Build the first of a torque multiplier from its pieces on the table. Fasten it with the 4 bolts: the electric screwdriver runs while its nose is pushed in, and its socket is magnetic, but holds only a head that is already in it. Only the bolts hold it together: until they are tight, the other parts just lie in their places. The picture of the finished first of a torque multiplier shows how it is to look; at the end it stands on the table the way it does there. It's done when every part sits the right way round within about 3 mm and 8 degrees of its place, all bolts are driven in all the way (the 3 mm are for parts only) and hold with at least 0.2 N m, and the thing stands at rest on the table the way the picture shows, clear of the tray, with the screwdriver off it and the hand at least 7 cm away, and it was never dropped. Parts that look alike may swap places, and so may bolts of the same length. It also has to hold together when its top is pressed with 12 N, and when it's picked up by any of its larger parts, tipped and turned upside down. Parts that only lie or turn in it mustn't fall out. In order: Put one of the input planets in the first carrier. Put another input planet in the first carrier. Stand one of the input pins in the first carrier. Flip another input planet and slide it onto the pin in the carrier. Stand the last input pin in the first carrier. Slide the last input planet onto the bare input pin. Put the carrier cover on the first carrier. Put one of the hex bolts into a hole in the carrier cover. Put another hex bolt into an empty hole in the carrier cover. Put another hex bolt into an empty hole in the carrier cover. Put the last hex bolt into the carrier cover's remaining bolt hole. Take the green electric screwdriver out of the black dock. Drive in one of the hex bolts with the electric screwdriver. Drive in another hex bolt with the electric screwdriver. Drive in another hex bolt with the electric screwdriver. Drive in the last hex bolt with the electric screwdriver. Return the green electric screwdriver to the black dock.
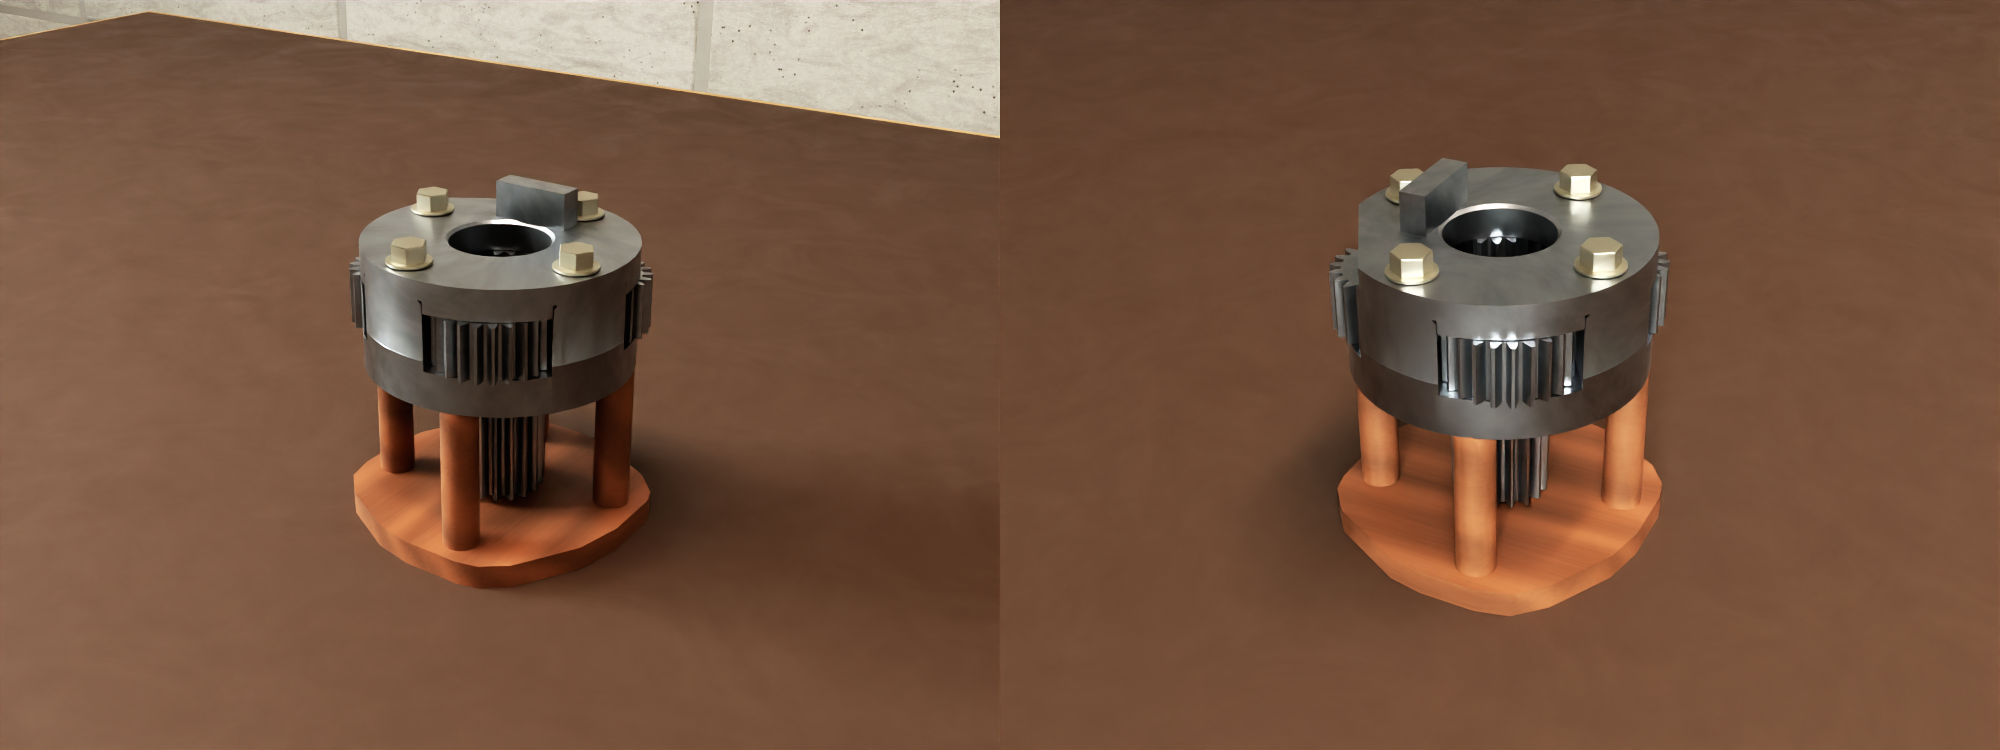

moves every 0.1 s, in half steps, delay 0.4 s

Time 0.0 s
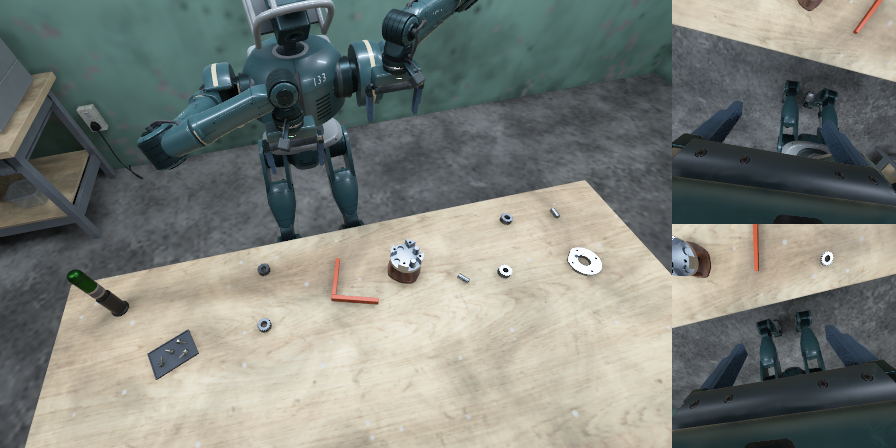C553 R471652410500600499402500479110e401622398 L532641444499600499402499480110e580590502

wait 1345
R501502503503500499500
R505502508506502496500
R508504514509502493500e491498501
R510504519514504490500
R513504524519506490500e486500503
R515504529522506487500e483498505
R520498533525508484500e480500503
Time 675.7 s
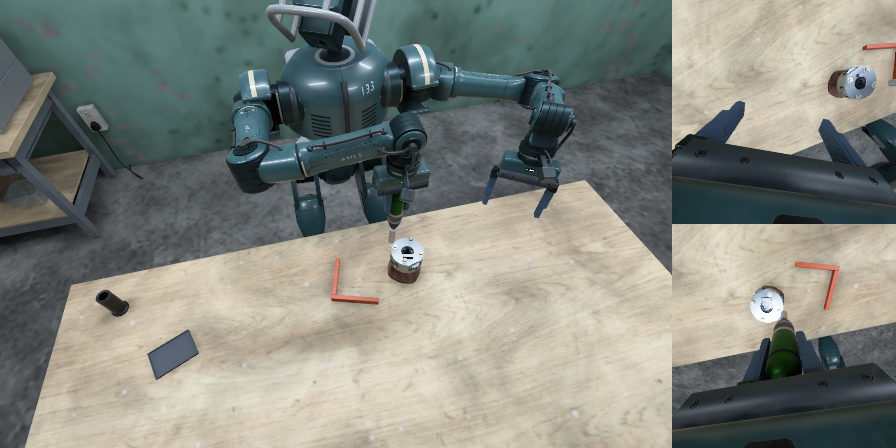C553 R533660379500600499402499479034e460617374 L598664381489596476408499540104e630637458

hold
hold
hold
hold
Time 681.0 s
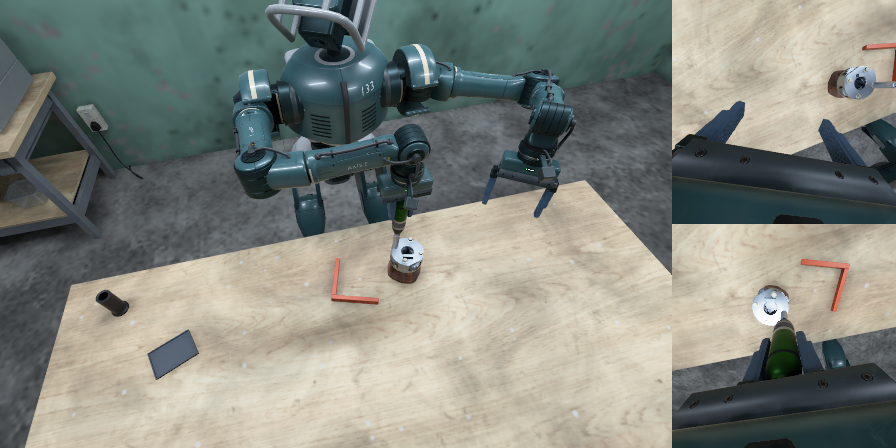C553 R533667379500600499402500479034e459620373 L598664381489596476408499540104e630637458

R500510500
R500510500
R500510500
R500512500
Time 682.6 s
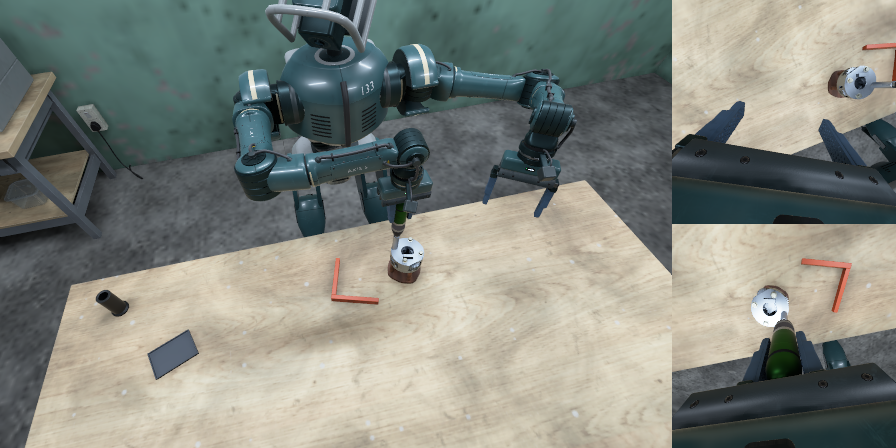C553 R533669379500600499402500479034e459621373 L598664381489596476408499540104e630637458

hold
hold
R500512500
hold
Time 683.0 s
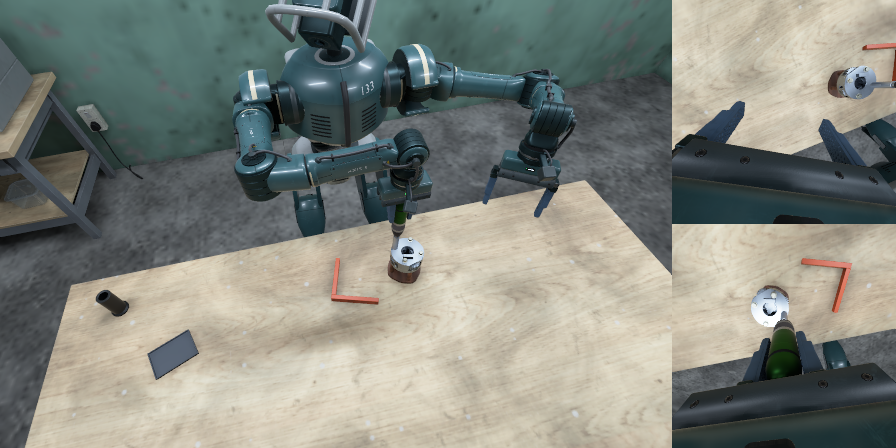C553 R533669379500600499402500479034e459622372 L598664381489596476408499540104e630637458

R502512499500502500500
hold
hold
Re523630499
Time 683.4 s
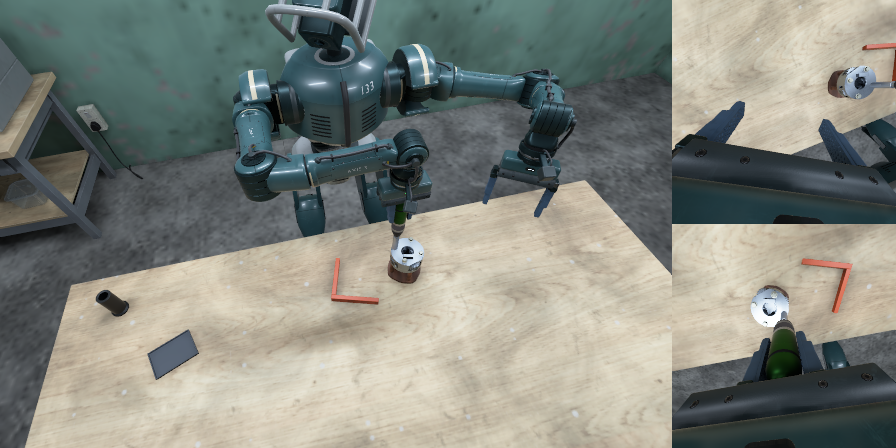C553 R533669379500600499402500479034e459622372 L598664381489596476408499540104e630637458

hold
hold
hold
hold
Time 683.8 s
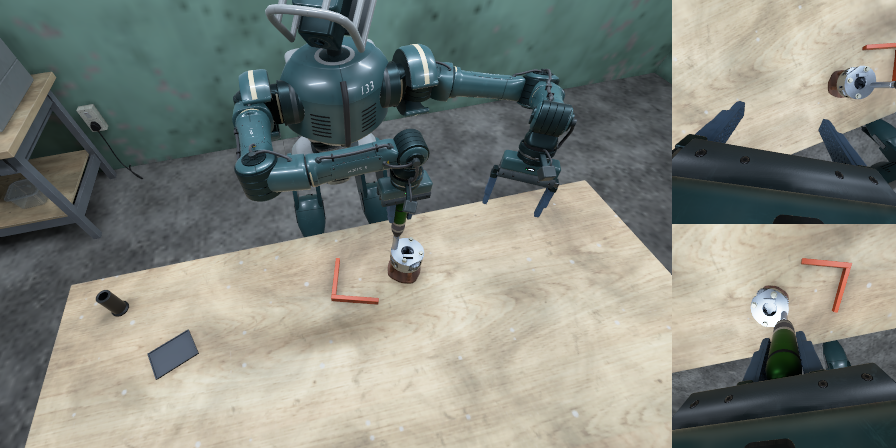C553 R533669380500600498402499479034e462632372 L598664381489596476408500540104e630638458

hold
hold
hold
hold
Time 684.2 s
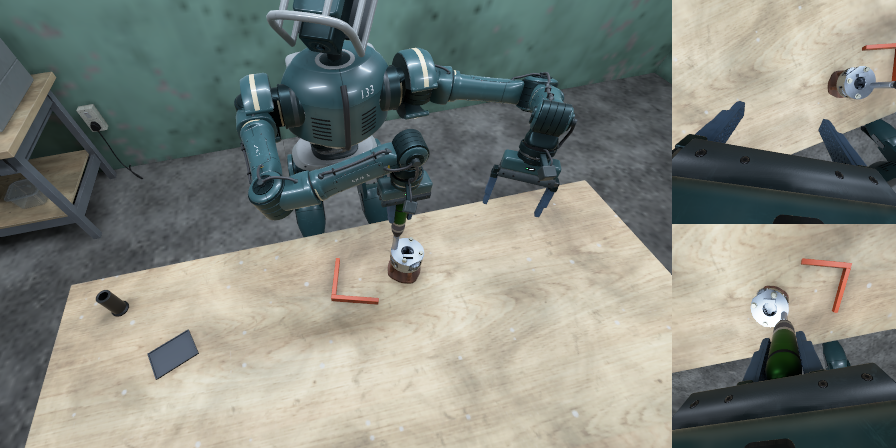C553 R533669379500600498402500480034e462637372 L598664381489596476408499540104e630639458

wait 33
R500510500
R502500499
R502488499e497480499
R503474501e498458501 Le500500500
R510462498e503446503
R536466488e524442512 Le499504498
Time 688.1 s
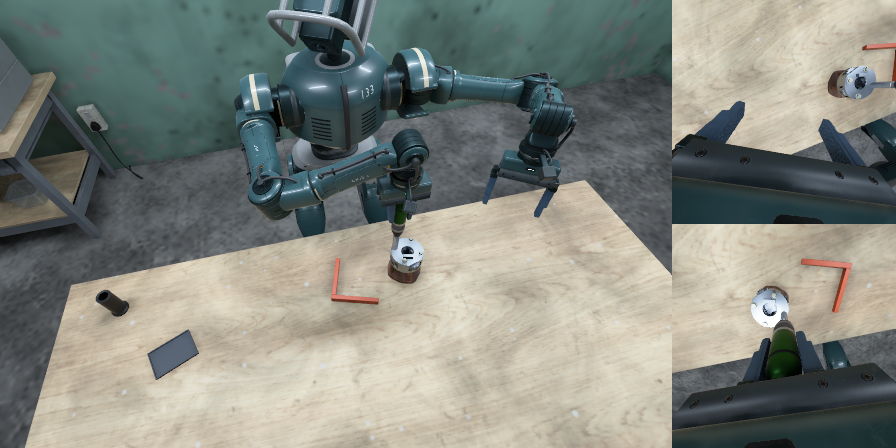C553 R533669379500600499402500480034e463637372 L598664381489596476408499540104e630639458

R558482479e546446523
R566494476 Le499504498
R558496479
R537502485
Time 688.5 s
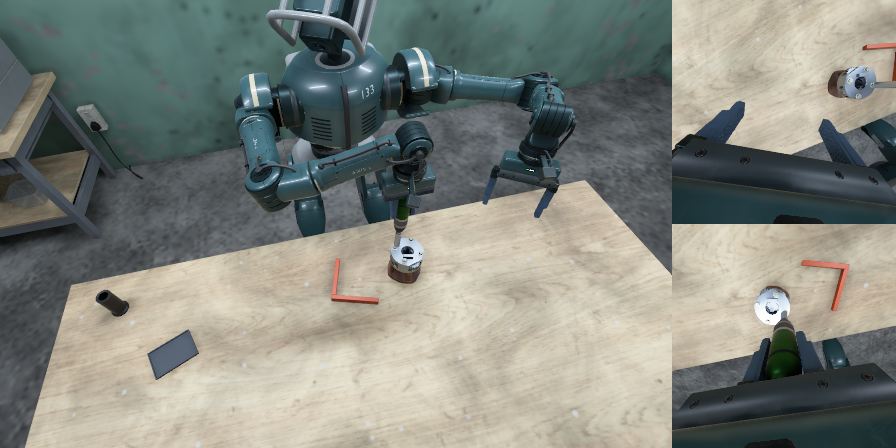C553 R537663378500600499402500480034e465626374 L598664381489596476408500540104e630638458

R519508493
R507504497
hold
hold
